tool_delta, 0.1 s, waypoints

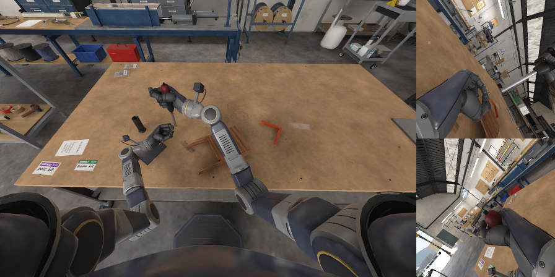R -213 320 398, -97 -2 -23, -23 -6 97, 0, tips 35 65 103, 20 39 67, 5 37 67, -9 33 63, -22 31 60. L -160 531 414, 99 -14 0, 0 0 -100, 0, tips 18 -41 105, 19 -53 107, 7 -45 63, -10 -43 56, -22 -42 51. Base. Head 0 55. Camera 699, 0 82 57, 100 0 0

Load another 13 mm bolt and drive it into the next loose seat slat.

R495501507500500499500t499503497i500507489m500506491r498509492l500509488 L499500508500506500501t500497498i501504498m500500500r500501501l501501501 B500500500 E498501
